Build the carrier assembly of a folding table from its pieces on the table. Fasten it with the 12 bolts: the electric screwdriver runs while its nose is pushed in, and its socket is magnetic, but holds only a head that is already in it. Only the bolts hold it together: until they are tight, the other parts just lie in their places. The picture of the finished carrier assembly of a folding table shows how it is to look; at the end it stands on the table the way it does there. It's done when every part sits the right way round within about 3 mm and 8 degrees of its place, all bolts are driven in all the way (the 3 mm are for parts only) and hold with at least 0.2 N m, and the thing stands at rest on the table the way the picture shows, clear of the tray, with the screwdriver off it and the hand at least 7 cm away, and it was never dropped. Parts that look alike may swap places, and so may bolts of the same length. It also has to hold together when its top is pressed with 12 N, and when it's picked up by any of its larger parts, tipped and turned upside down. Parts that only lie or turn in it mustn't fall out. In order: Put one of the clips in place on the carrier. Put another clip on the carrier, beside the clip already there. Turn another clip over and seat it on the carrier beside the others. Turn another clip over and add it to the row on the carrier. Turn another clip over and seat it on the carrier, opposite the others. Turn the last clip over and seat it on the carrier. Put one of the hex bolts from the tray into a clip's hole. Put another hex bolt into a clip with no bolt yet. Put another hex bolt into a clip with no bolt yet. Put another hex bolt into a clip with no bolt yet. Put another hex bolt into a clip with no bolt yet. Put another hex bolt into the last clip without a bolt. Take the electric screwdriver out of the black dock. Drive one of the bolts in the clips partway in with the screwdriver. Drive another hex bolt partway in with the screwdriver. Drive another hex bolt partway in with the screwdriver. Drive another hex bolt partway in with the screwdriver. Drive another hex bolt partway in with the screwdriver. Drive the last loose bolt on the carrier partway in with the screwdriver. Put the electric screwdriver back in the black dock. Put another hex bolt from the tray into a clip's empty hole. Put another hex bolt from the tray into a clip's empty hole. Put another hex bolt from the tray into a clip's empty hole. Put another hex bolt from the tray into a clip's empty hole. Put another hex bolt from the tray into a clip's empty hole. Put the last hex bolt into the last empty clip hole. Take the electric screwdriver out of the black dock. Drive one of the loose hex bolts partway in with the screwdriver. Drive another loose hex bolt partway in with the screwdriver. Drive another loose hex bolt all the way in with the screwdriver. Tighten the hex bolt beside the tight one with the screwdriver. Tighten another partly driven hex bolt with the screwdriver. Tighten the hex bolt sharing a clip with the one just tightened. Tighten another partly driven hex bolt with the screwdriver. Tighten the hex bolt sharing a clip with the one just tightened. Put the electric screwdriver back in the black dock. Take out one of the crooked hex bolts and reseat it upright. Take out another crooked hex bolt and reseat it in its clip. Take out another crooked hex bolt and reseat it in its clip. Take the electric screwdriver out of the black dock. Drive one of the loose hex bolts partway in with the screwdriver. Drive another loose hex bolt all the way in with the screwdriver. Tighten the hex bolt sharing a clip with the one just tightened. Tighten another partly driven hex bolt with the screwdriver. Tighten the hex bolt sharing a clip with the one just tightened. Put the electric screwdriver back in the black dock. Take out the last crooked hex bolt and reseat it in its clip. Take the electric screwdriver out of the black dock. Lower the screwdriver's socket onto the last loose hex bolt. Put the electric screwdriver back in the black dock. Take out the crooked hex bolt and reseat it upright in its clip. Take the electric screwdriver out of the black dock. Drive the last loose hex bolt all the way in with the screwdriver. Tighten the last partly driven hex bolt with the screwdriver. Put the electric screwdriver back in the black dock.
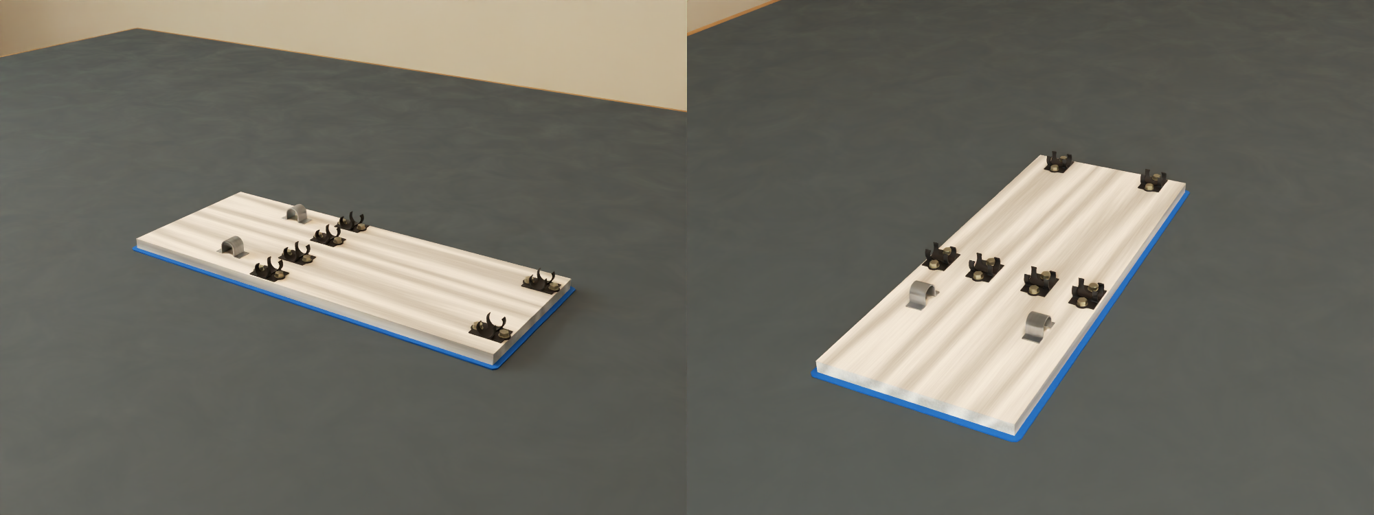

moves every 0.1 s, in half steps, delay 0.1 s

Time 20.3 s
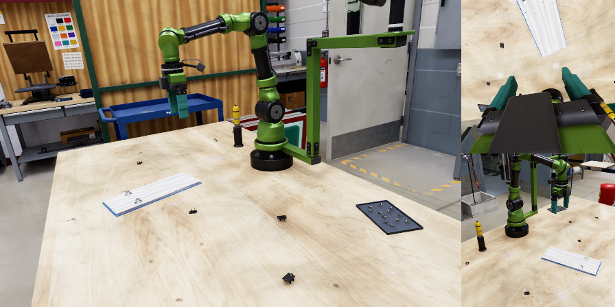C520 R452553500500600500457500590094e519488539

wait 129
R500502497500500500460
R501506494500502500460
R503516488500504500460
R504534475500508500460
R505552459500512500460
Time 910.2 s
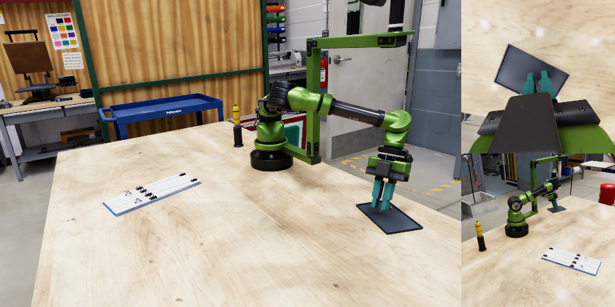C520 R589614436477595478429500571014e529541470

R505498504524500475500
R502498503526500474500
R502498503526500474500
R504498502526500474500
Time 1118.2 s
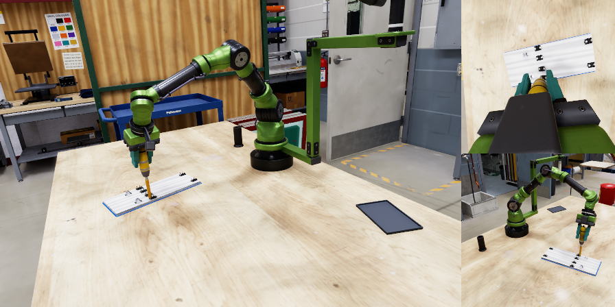C520 R419586484474590536579498561034e500510498

R500502500
hold
hold
R500502497
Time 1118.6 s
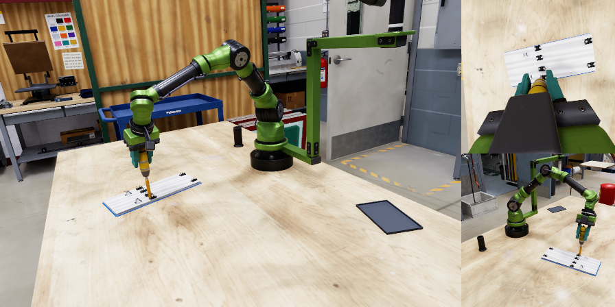C520 R419586484474590535579498561034e500510498

R502502496
hold
hold
R502504499
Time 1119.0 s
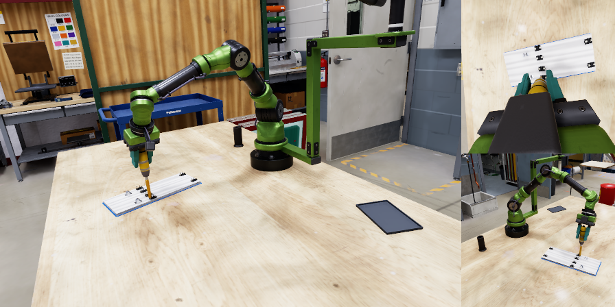C520 R419586484474590536579498561034e500510498

hold
hold
hold
hold
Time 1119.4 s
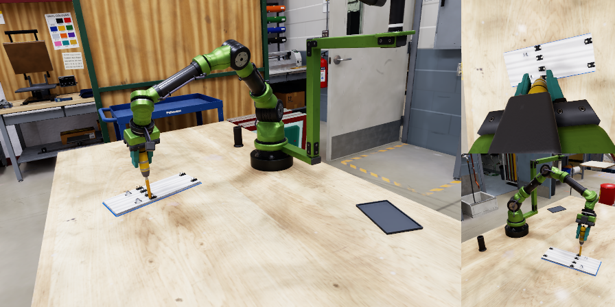C520 R419586484474590536579498561034e500510498

hold
hold
hold
hold
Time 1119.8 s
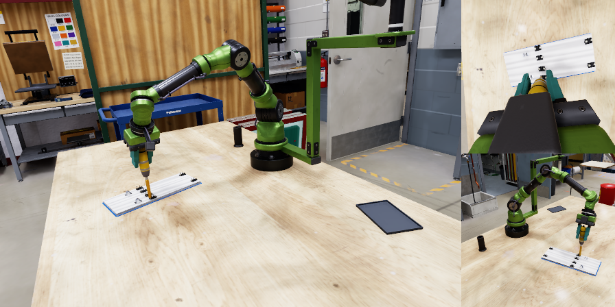C520 R419586484474590536579498561034e500510498

hold
R502506499
R502508499
R502510499
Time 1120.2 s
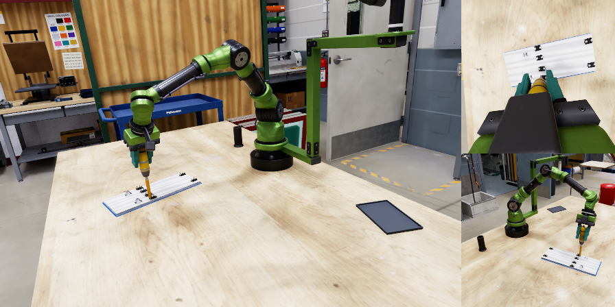C520 R419586484474590536579499561034e500510498

R500512497
hold
hold
R502508499
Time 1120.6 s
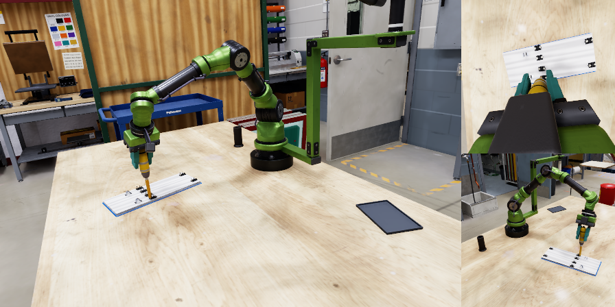C520 R419587484474590536579498561034e500510497

hold
hold
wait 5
R502506499
R502504499
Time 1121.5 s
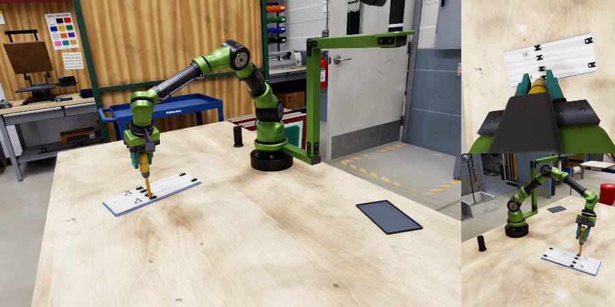C520 R419587484474590536579498561034e500510497

R502502499
R502500499
hold
hold
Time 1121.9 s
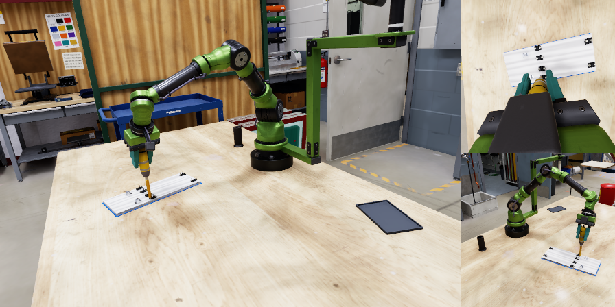C520 R419586484474590536579499561034e500510498

hold
hold
hold
hold
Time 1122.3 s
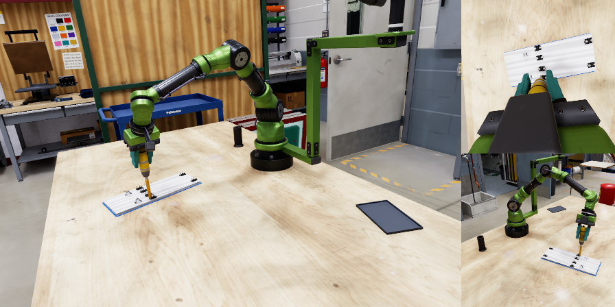C520 R419586484474590536579499561034e500510498

hold
hold
hold
hold
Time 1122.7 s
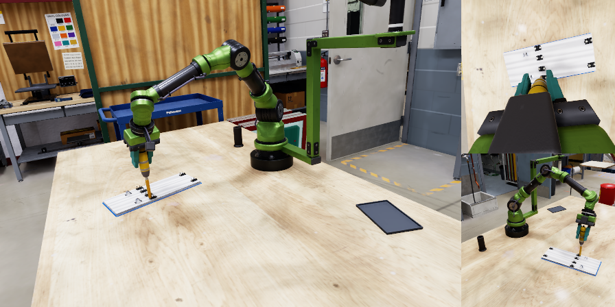C520 R419586484474590536579499561034e500510498

R500502500
R498500501
R500500500
hold
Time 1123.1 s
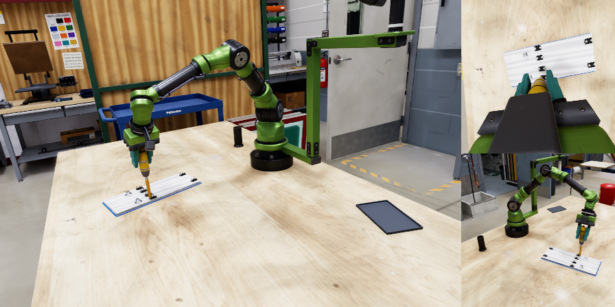C520 R419586485474590535579499561034e500510498

R502500496
R501502494
R502502496
R502504499
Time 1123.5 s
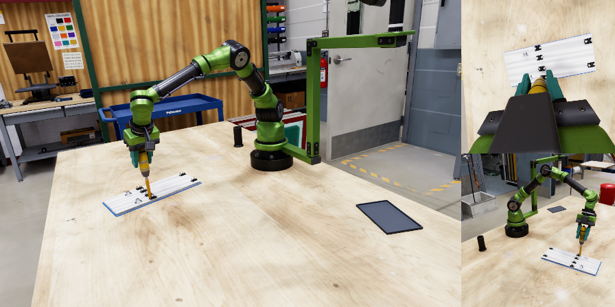C520 R419586484474590536579498561034e500510497

hold
hold
hold
hold
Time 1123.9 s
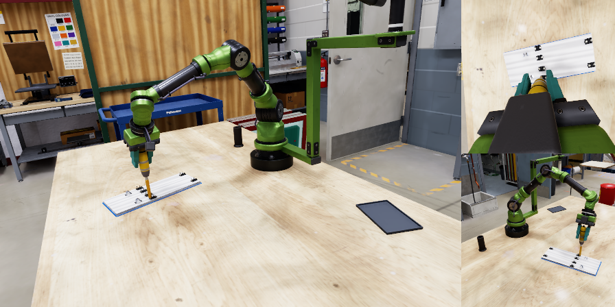C520 R419586484474590536579498561034e500510498

hold
hold
hold
hold
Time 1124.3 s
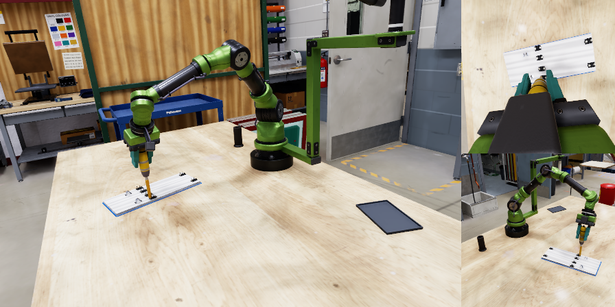C520 R419586484474590536579498561034e500510498

hold
R502502499
R500502500
R500502503
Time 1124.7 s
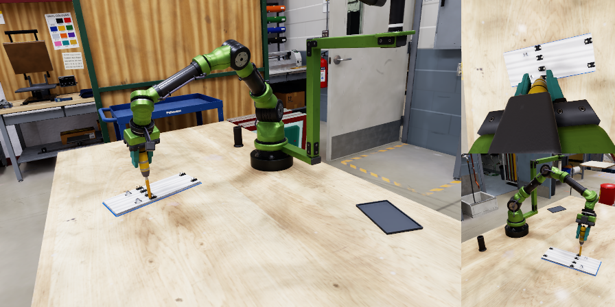C520 R419586484474590536579499561034e500510498

R500502500
R500502497
R502500496
R502502496
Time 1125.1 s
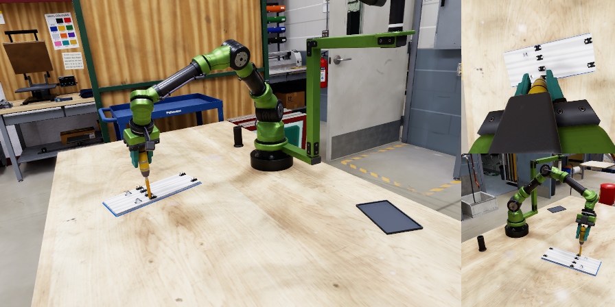C520 R419586484474590536579498561034e500510498

hold
R502504499
hold
hold
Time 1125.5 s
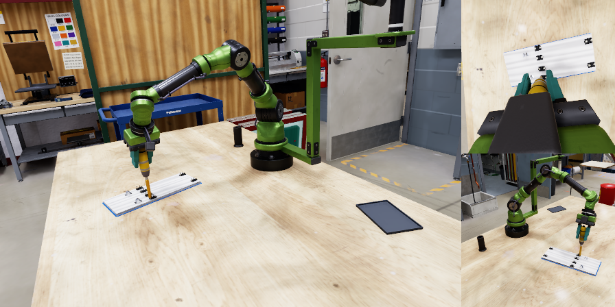C520 R419586484474590536579499561034e500510498

hold
hold
hold
hold
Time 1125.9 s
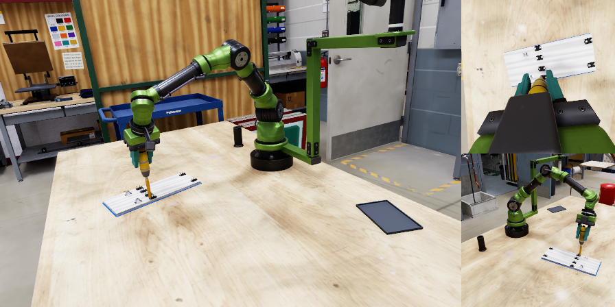C520 R420586484474590536579499561034e500510498

hold
hold
hold
R500502500
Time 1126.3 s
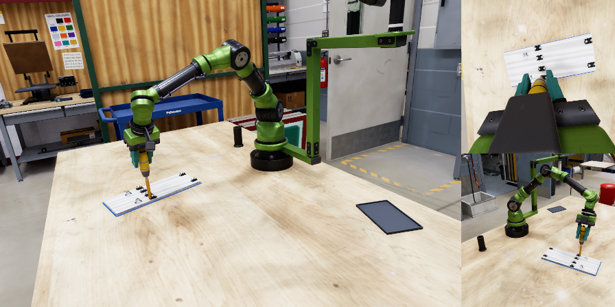C520 R420586484474590536579499561034e500510498

R498502501
hold
R500502500
R500502497
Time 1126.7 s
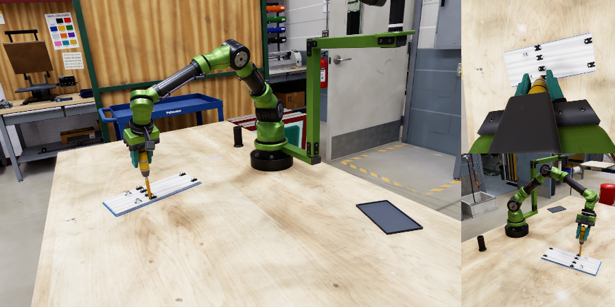C520 R419586484474590535579498561034e500510498

R502502496
hold
hold
R502504499
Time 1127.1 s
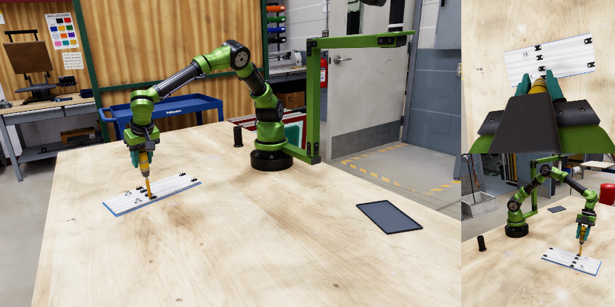C520 R419586484474590536579498561034e500510498

hold
hold
hold
hold
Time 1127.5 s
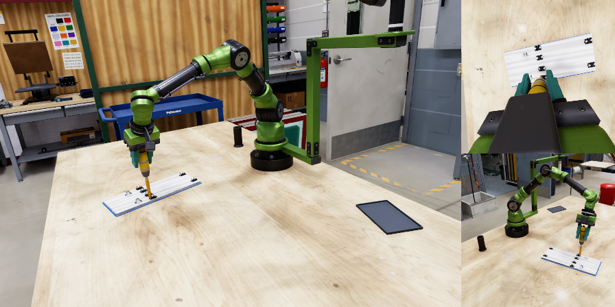C520 R420586484474590536579499561034e500510498

hold
hold
hold
hold
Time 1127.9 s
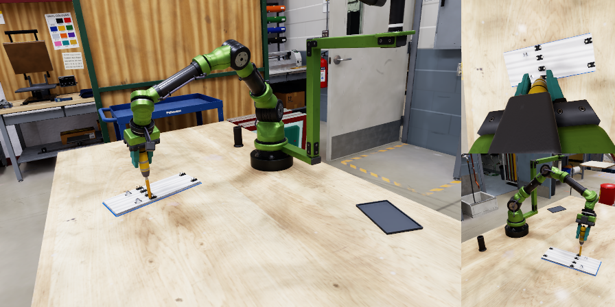C520 R420586484474590536579499561034e500510498

hold
hold
R500508500
R500510500
